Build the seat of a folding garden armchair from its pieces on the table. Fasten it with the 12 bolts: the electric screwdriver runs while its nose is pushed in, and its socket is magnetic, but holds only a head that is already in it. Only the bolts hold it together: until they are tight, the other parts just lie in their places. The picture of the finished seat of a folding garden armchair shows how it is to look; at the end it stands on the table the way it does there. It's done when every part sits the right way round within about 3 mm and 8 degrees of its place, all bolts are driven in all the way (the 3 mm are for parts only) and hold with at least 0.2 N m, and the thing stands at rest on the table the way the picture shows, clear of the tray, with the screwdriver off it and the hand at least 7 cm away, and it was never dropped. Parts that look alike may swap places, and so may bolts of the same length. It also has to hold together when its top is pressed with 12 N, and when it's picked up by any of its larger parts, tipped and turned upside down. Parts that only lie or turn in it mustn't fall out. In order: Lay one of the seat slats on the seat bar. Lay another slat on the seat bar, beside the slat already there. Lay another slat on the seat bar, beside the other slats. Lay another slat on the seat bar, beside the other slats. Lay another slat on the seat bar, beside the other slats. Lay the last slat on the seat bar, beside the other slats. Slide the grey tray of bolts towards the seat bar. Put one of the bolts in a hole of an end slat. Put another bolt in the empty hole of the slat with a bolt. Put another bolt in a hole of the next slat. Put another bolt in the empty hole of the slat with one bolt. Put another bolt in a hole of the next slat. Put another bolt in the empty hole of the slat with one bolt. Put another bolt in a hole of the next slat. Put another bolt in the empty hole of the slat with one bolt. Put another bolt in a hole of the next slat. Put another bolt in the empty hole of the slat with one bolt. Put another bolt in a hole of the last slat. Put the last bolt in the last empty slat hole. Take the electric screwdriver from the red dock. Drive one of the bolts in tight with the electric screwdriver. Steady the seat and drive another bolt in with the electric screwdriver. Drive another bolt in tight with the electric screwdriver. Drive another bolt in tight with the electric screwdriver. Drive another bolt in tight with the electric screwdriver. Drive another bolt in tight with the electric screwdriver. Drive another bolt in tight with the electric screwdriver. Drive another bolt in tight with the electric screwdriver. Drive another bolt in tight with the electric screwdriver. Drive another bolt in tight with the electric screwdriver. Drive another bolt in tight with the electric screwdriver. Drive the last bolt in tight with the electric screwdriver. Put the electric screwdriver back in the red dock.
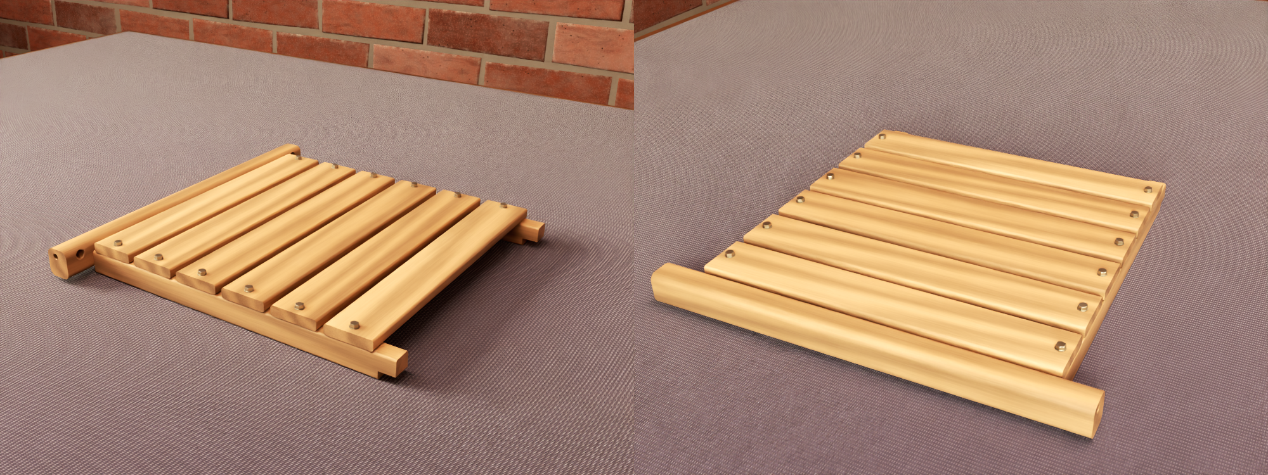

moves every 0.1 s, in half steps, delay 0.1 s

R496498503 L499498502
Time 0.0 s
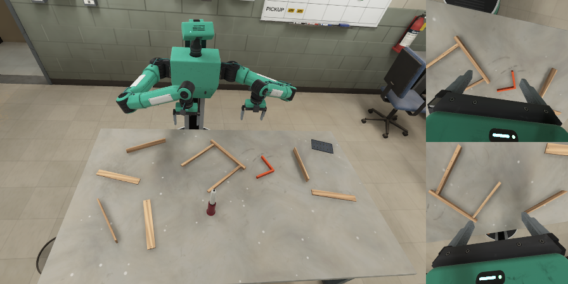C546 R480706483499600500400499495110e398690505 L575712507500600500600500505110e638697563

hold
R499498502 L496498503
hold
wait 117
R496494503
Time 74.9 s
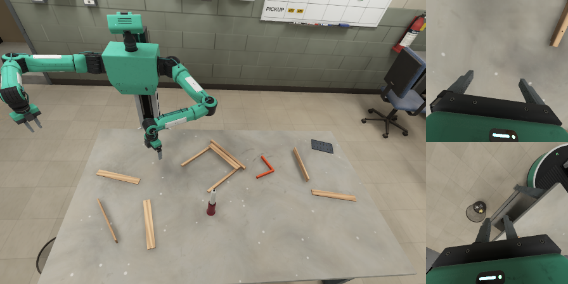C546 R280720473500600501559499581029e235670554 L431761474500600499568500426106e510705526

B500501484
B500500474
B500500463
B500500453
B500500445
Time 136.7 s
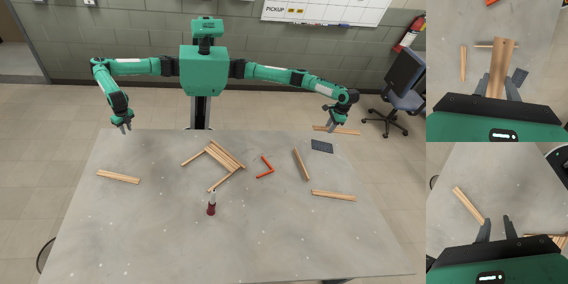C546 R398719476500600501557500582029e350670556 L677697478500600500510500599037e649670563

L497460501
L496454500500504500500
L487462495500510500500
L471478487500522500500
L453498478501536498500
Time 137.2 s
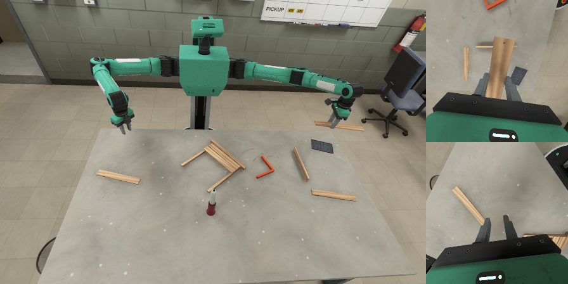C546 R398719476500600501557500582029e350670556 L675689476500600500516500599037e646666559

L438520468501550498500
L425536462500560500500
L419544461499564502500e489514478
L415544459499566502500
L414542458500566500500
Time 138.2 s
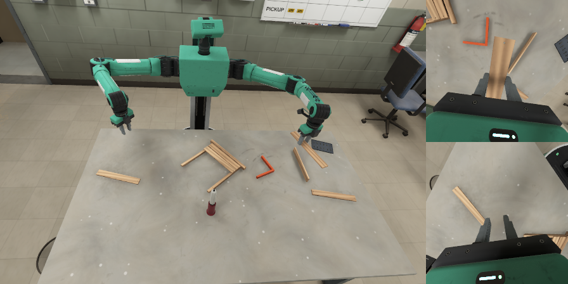C546 R398719476500600501557500582029e350669556 L630710455500600501598499520037e639674546

L407546484500570500500
L407546489499570502500
L408546491499570502500e477516475
L407544493500568500500
L405542492500568500500
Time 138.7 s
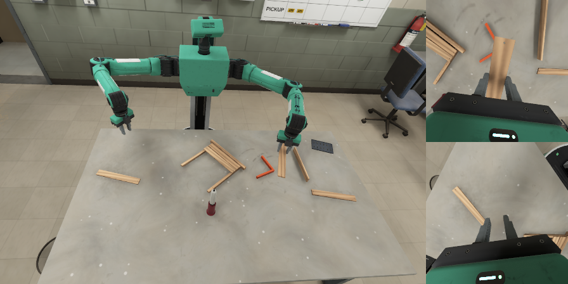C546 R398719476500600501557500582029e350670556 L605723451501600501589500455037e633679539

L407544493499568502500
L409546494499570502500
L410546497500570500500e463518468
Re503498495 L409544498498568499500
L409544503497568501500e460518468
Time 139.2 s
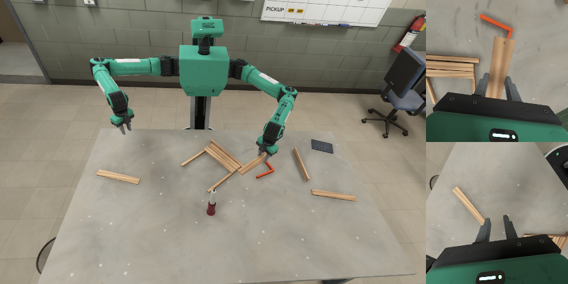C546 R398719476500600501557499582029e350669556 L582734449501600501549500413037e624685531

L407548511499568502500
L407542515499566502500
L408550523500566500500
L408546523500566500500e457520474
L408546527500566500500
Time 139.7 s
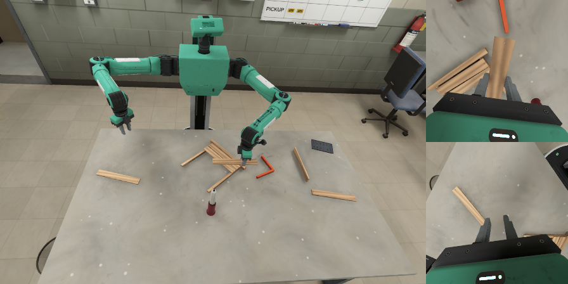C546 R398719476500600501557500582029e350669556 L554749453501600500481500402037e614691524

L412544527499564502500
L412544527499564502500
L422544525500558500500
L436544519500546500500
L455542513499532502500e468518488
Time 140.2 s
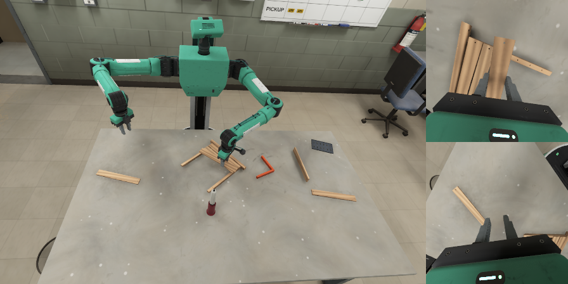C546 R398719476500600501557500582029e350670556 L533761458501600500435500424037e603698518

L478538509499518502500
L493532505
L500524504
L501512503500500500500
hold
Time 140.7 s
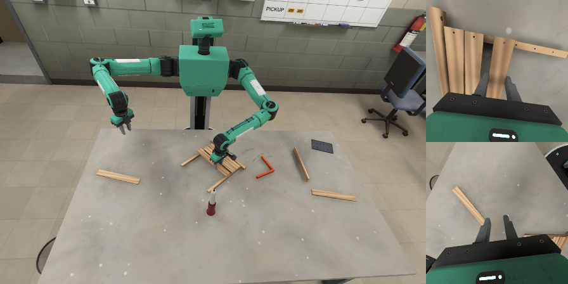C546 R398719476500600501557499582029e350670556 L528770460500600499427500432037e600701518

hold
hold
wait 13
L501500503
L503504504
L504508502501500503500
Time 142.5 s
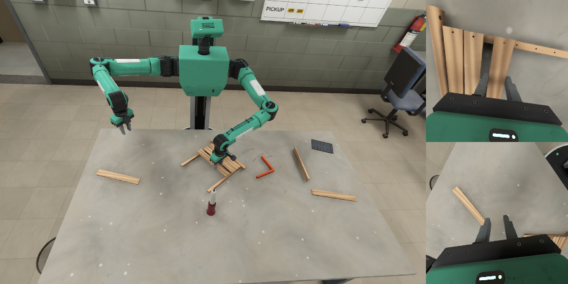C546 R398719476500600501557499582029e350670556 L528770460500600500427500432037e600701518

L504508502
L502508501
L502508501
L502508501
L502506501
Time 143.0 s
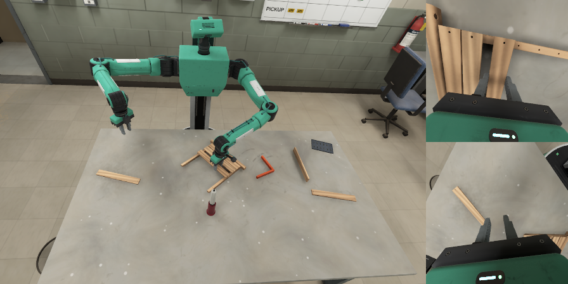C546 R398719476500600501557499582029e350670556 L529773459499600500427500432037e600703518

L499508502
L499508502
L501498503
hold
hold
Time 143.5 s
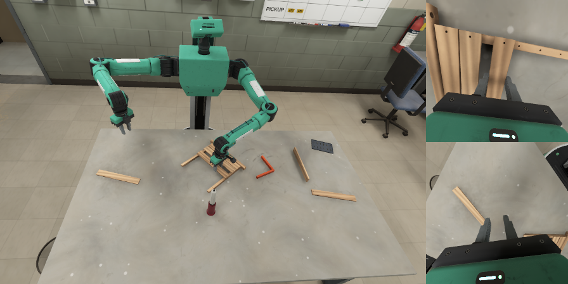C546 R398719476500600501557499582029e350670556 L528774459499600500427500432037e600704518

hold
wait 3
L501498503500500500514
L501498503500500500511
hold
hold
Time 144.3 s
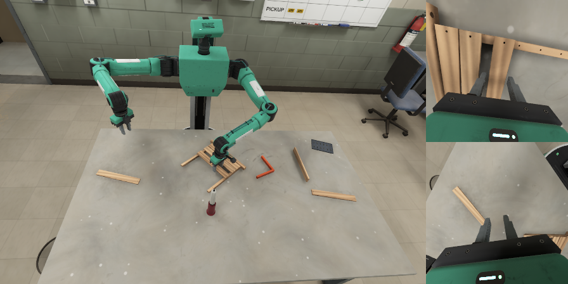C546 R398719476500600501557499582029e350670556 L528774460499600500427500432048e600704518

hold
L504492502
L504486502
L501478503
L499472502500498500500
L497468501500492500500
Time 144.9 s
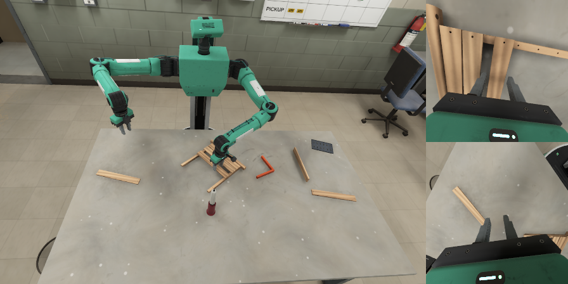C546 R398719476500600501557499582029e350670556 L528770459500600500428500431048e600702518

L497470501500482500500
L492480503500466500500
L488488505500452500500
L483496507500440500500e485500495
L481498506500432500522
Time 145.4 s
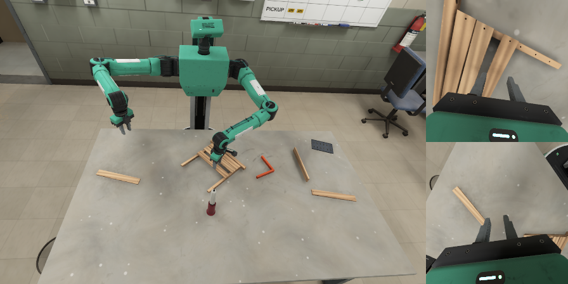C546 R398719476500600501557499582029e350670556 L525766460500600500456500410048e599700517

L481500506500430500500
L481500506500432500500
L482500504500432500500
L482498504500430500500e481504493
L481498506500430500500
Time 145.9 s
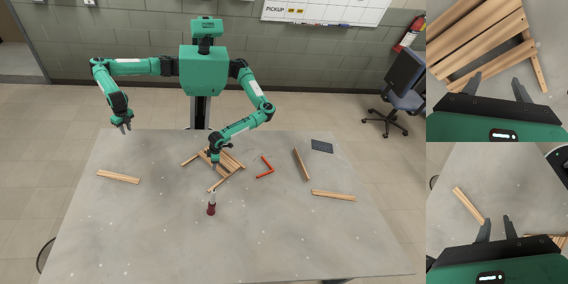C546 R398719476500600501557500582029e350670556 L520766461500600500520500402070e595702516

L479498505500434500500
L482500504500440500500
L487500504500450500500
L491498504500464500500
L495498504500480500500
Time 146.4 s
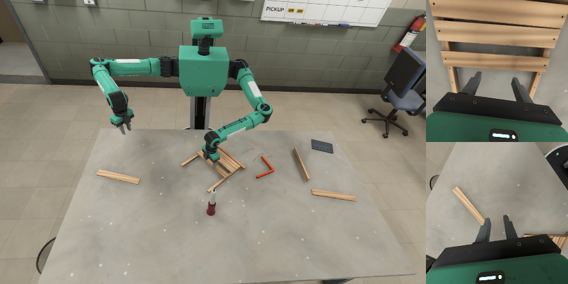C546 R398719476500600501557499582029e350670556 L515766462501600500566499425070e591704515

L498498504500492500500e494496499
hold
L502498501499500502500
hold
hold
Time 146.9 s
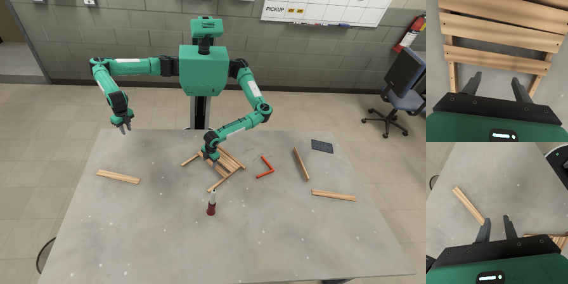C546 R398719476500600501557499582029e350670556 L515766462500600500568500427070e591704515

hold
hold
hold
hold
L501498503
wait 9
L501500503500500500536
L501508503
L502518501
L502526501
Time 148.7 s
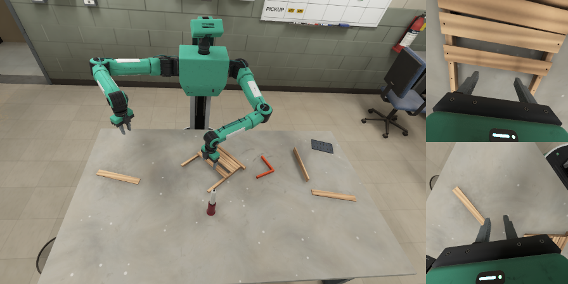C546 R398719476500600501557499582029e350670556 L515768462500600500568500426103e591705515

L501528503
L501524503
L504518505
L508510506
L509502509
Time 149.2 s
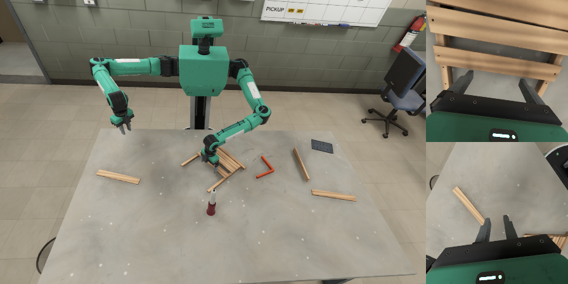C546 R398719476500600501557499582029e350670556 L515775462500600500568500426106e591708516

L509498509
L510498512
L510498512
L509498509
L508498506
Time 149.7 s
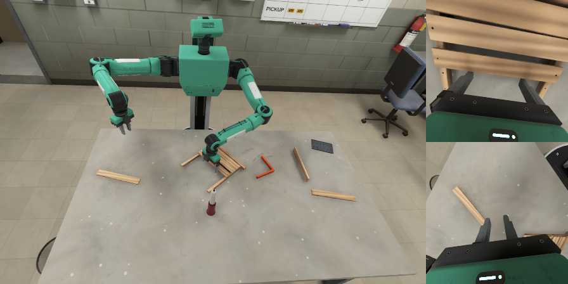C546 R398719476500600501557499582029e350670556 L517775464500600500568500426106e594708517

L506498505
L504498506
hold
hold
hold
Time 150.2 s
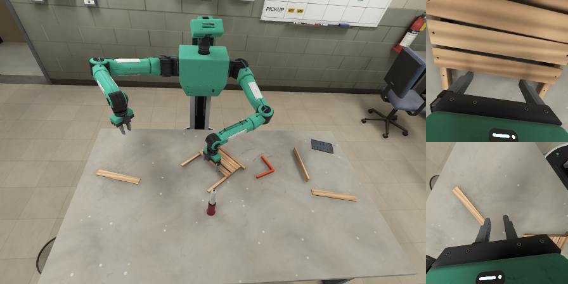C546 R398719476500600501557499582029e350670556 L518775465500600500568500426106e595708517

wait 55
L502496501
L502490501
L501482498
L499472497
L504464497498498499500e500478496
L515460501498496499500
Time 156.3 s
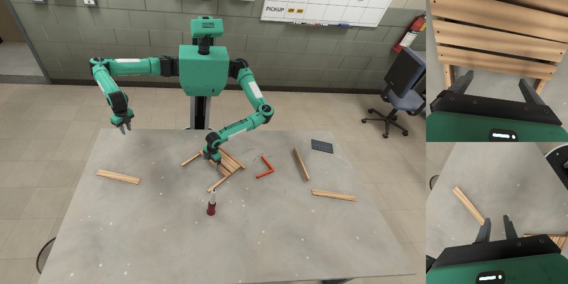C546 R398719476500600501557499582029e350670556 L518768464501600499569499427106e595705517

L538464506497492496500
L562472511494488495500
L581480512492484494500
L594486514493482492500e566484529
L602490516492482489460
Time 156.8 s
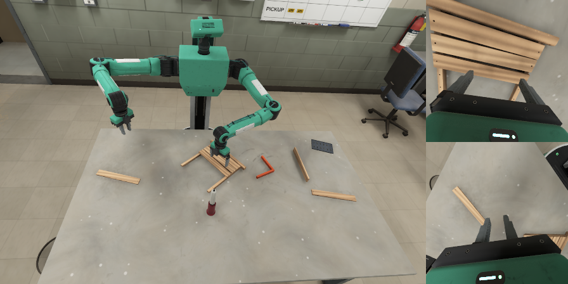C546 R398719476500600501557499582029e350670556 L538762467507600493577490437106e609700522

L605490518492482489460
L609490520492482489460
L609492520495482488461e563484543
L608494521495482488500
L605496522493480487500
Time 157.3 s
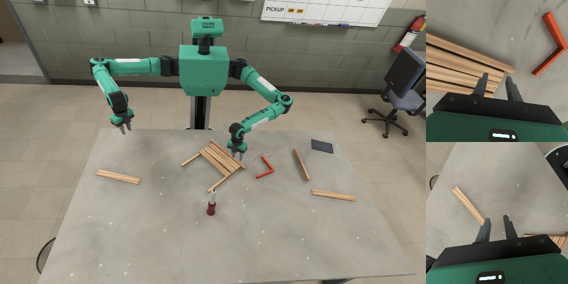C546 R398719476500600501557499582029e350670556 L564761471518598489584479451040e627696534

L605498522493480487500
L604500521495482488500e546490546
L603498519495482488500
L604496517496482487500
L607498519496480487500
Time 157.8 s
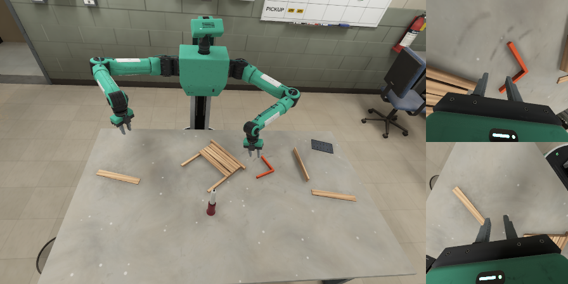C546 R398719476500600501557499582029e350669556 L592760476531594488589467467040e641694548

L607498519496480487500
L607496519497482487500e530490542
L607496519497482487500
L605494518496480487500
L606496520498480486500
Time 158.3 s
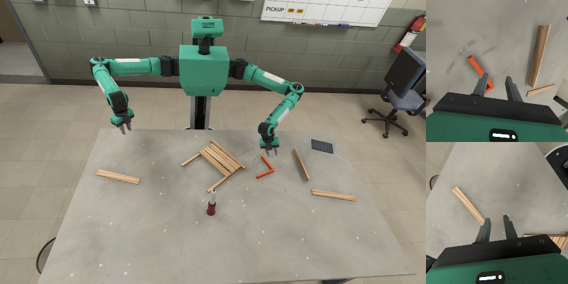C546 R398719476500600501557500582029e350670556 L624760482545589493588455487040e650693561

L604496521498482486500
L603498523498482486500e518492531
Re503500495 L598502523500482487500
L591502519499484488500e509500522
Re502492496 L575508516498486490500
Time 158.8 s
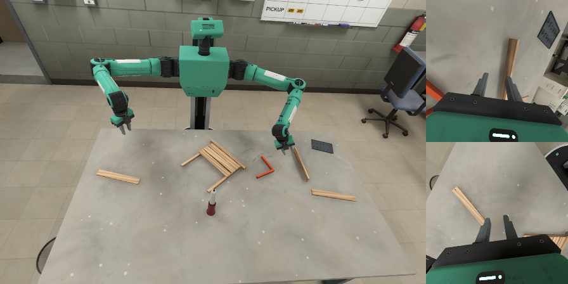C546 R398719476500600501557499582029e350669555 L650760487555583500583445501040e654691570

L554522514499490493500e504512506
Re503504495 L530518506500494496500
L512510504e498502495
Re502494496 L500510504
L498506504e497512496
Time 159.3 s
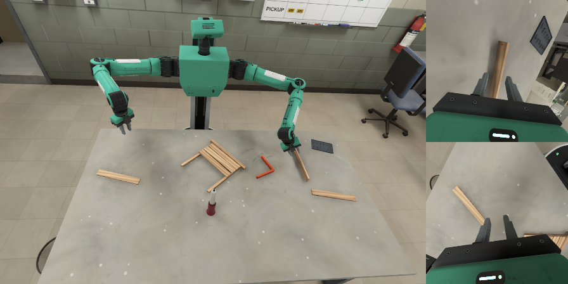C546 R398720476500600501557499582029e350671556 L656765489557582503582442504040e655692571

hold
hold
hold
hold
hold
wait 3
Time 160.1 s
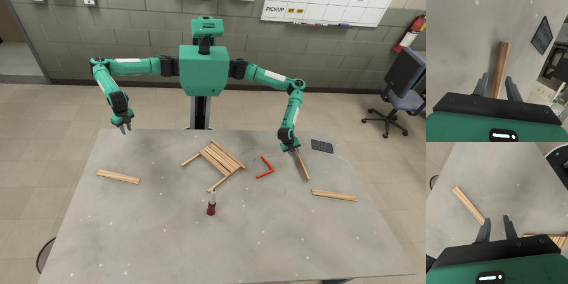C546 R398719476500600501557500582029e350670556 L656765488557582502582442504040e655693571

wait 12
L501498503499500502500
L505498503500500509500
L513500502498500521500
L518500500498500535500
L524498501497498546500
L528496498498498553500
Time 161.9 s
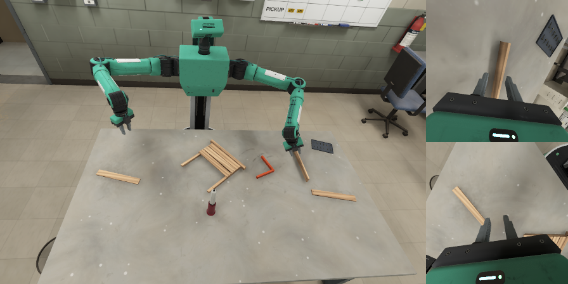C546 R398719476500600501557500582029e350670556 L659765488541591502591459505040e657692577

L528496498496498552500
L521500499498500544500
L513506500498500530500
L507510499497500519500
L503516499
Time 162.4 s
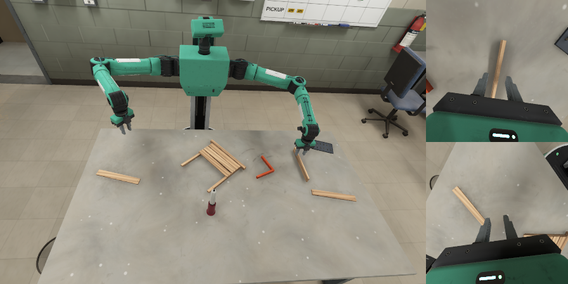C546 R398719476500600501557500582029e350670556 L664766487503600500600497506040e657694579

L499520502
L499522502500500500500
L499522502
L499522502
L499520502e496500489
